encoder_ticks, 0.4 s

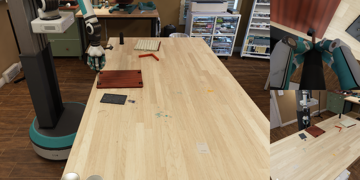R joints 39 38 117 -1 24 80, 417 -286 898, 0 -1 -100, -48 -88 1, 25, tips 0 -20 145, 15 -7 145, 11 14 145, -12 19 146, -24 -7 146. Torso joints 780. Base. Camera 683 -1569 1505, -2 86 -52, 100 2 0
2488,2482,3378,2042,2325,2962,25,0,-20,145,15,-7,145,11,14,145,-12,19,146,-24,-7,146,780,0,0,2048

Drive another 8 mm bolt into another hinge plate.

2488,2481,3378,2044,2332,2961,27,0,-21,145,16,-10,146,15,13,146,-9,21,147,-23,-5,146,780,0,0,2048
